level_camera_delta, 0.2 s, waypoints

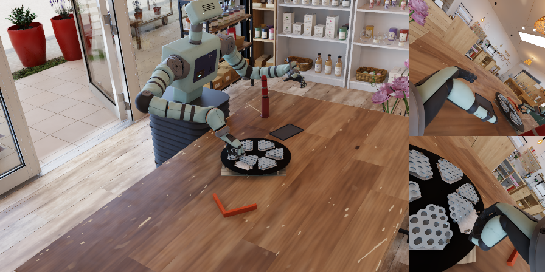R 67 945 1517, -2 100 2, 81 2 -59, 0, tips 15 32 87, 17 45 88, 5 37 60. L 416 852 2083, -60 3 -80, -80 -10 59, 81, tips 13 10 103, 18 -88 105, 4 -90 106. Base. Camera 1007, -3 48 88, 100 7 0

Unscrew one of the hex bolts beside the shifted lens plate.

R500508500500500500504t499495503i499508503m500500502 L500500500500500500500t500499500i500499500m500500500 B500500500
